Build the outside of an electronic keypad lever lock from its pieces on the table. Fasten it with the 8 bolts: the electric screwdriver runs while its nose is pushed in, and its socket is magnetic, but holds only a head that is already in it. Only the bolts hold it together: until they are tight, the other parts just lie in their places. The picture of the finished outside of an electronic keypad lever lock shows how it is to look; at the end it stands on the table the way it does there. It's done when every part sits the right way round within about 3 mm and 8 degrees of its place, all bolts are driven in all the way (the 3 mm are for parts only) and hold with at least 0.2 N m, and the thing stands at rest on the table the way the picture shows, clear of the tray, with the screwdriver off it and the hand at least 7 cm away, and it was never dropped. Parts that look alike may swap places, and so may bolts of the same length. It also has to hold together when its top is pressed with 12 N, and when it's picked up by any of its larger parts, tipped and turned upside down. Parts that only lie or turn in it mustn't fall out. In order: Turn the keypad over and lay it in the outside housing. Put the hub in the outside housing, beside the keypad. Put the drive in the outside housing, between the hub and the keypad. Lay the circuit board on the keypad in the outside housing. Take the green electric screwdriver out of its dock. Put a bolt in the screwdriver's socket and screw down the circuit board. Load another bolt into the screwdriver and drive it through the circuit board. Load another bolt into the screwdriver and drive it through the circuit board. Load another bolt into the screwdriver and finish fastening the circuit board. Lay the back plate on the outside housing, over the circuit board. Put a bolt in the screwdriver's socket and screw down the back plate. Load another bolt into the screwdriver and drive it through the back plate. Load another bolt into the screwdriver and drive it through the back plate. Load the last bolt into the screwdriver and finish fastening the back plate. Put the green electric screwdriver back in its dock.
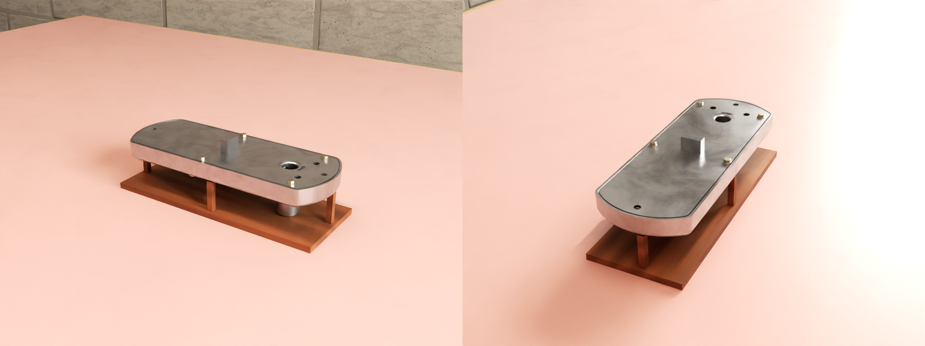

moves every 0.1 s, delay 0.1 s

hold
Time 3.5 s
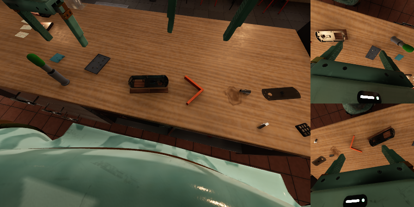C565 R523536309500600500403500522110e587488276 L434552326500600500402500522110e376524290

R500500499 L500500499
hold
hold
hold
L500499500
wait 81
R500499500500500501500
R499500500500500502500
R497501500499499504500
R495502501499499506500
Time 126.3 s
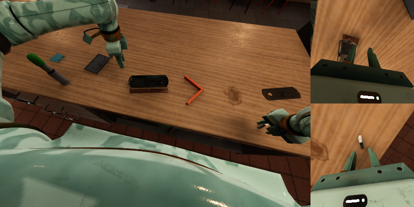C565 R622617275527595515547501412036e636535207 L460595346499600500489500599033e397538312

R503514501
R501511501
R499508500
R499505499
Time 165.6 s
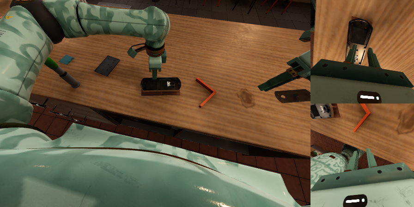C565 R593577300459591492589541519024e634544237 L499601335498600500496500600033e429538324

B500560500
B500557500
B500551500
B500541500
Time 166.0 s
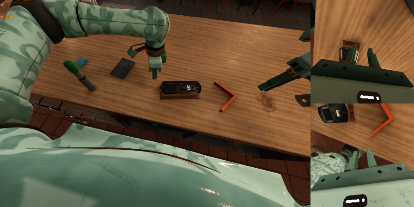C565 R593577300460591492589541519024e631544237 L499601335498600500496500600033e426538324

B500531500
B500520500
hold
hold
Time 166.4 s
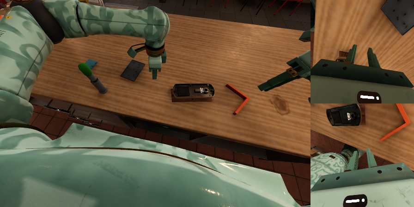C565 R593577300460591492589541519024e635544236 L499601335499600500496500600033e429538324

R502500499
hold
L498500500
hold
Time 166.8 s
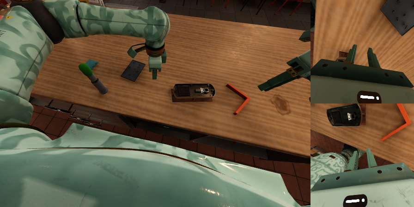C565 R593577300460591492589541519024e634544237 L499601335498600500496500600033e429538324

hold
hold
hold
hold
hold
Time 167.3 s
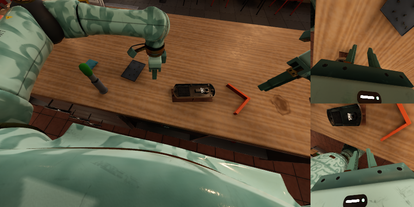C565 R593577300460591492589541519024e634544237 L499601335498600500496500600033e429538324

hold
L498500500
L495500501500501500500
L489500504500502500500
L481501507500502500500
L473501510500503500500
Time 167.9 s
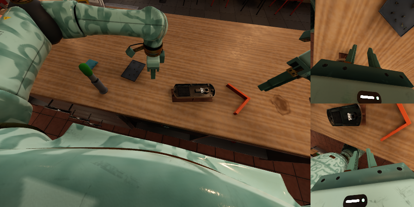C565 R593577300460591492589541519024e634544237 L497601336498600500498500600033e426538323

L464502513500505500500
L458503515500506500500
L456503516500506500500
L455503516500506500500
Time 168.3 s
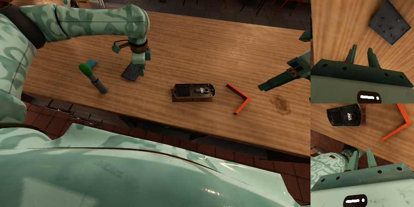C565 R593577300459591492589541519024e634544237 L484602340498600500503500600033e413540320

L454503517500506500500
L455503517500506500500
L455503517500506500500
L455503517500506500504
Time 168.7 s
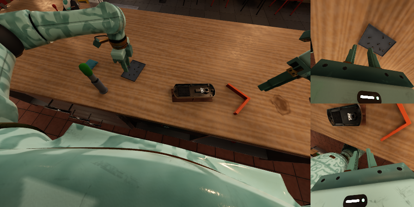C565 R593577300459591492589541519024e634544237 L461604349499600500514500599033e400541313

L456503516500506500500
L456503517501506500500
L456503517501507500500
L456503516500507500500
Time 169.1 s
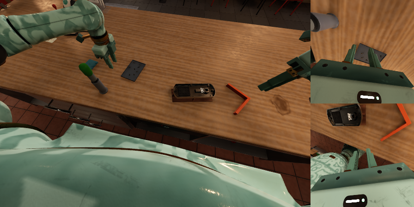C565 R593577300460591492589541519024e634544237 L444605356500600500522500597037e390542306

L456504517500506500500
L456504517500506500500
L457504516501506500503
L460505515501505501500
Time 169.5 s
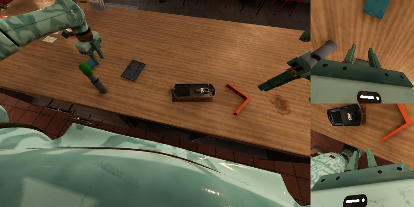C565 R593577300460591492589541519024e634544237 L424607363500600500532500595037e386543302

L465507513501504501500
L471510510500503500500
L479512508500502500503
L487512505501501501496
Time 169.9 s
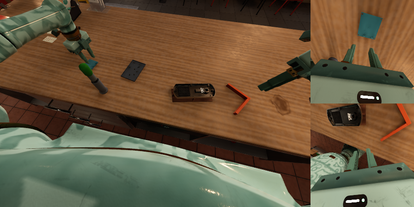C565 R593577300460591492589541519024e634544237 L405611370500600499540500592040e386545301

L493509503
L497506502
hold
hold
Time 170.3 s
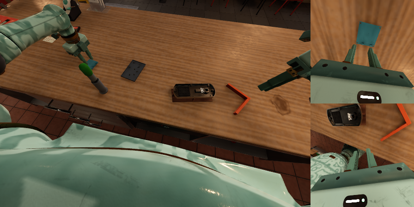C565 R593577300460591492589541519024e634544237 L401615372500600500541500591036e387547302

L500500499
hold
hold
L500499500
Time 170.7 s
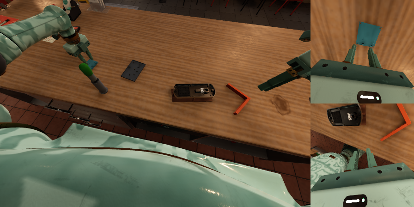C565 R593577300460591492589541519024e634544237 L401615372499600500541500591036e387547302

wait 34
L500501500
L500504500
L500509500500499500500
L500516500
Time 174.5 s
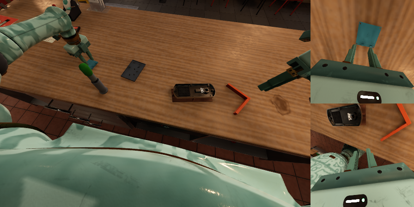C565 R593577300460591492589541519024e634544237 L401617372499600500540500591036e388548302

L500519500500499499491
L500516500
L499510500500500500496e503501502
L500505500
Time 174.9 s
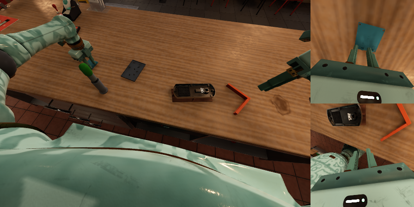C565 R593577300460591492589541519024e634544237 L401624372500600500539500592027e390551303

hold
L500501499
L500500500500500500477
hold
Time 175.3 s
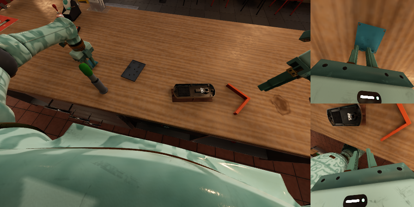C565 R593577300460591492589541519024e634544237 L401625372500600500539500592010e390551304

hold
L500500499
hold
hold
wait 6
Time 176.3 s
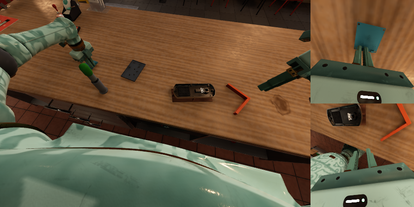C565 R593577300460591492589541519024e634544237 L401625372500600500539500592007e390551304

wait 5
L500497499
L501493499
L504486499
L506478498
L508471496
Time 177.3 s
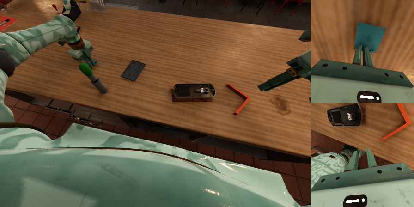C565 R593577300460591492589541519024e634544237 L402622372500600500539500592007e389549303

L512467495500499500500
L517468493
L523473491499499500500
L530482489499498500500
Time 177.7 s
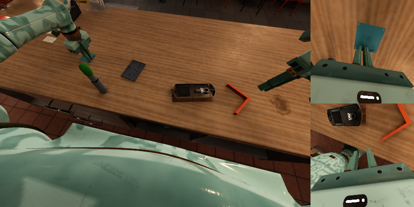C565 R593577300460591492589541519024e634544237 L406610371500600501539499592007e386544301

L537490486500497499500
L542495483500496499500
L544498482499496500500
L546500482499496500500e510497510
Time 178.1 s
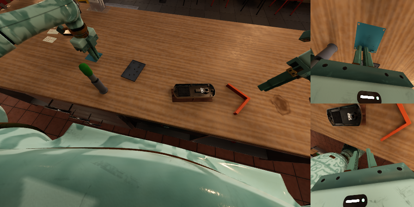C565 R593577300460591492589541519024e634544237 L423603364500600501534499594007e386542302

L547500482500496499500
L546499482500496499500
L545499482499497499500
L546499481499497499500
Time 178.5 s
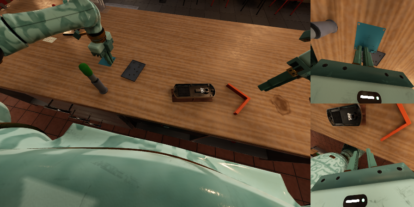C565 R593577300460591492589541519024e634544237 L444603356500600501528499596007e391542306

L545499482500496500500
L545499483500496500500
L546499483500496499500
L546500482500496499500
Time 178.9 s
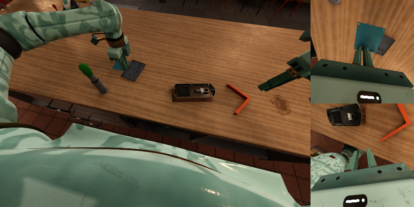C565 R593577300460591492589541519024e634544237 L464603349500600500523500597007e401542313

L545500482500496500500
L545499482500496500500
L545499482500497499500
L545499482500497499500
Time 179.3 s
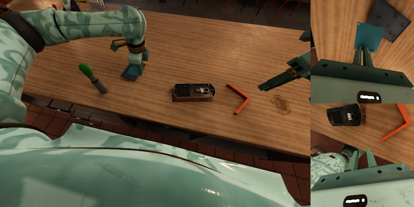C565 R593577300460591492589541519024e634544237 L485603341500600500516499599007e415542320

L545499483500496499500
L546499483500496499500
L545499483500496500500
L544499482500496500500
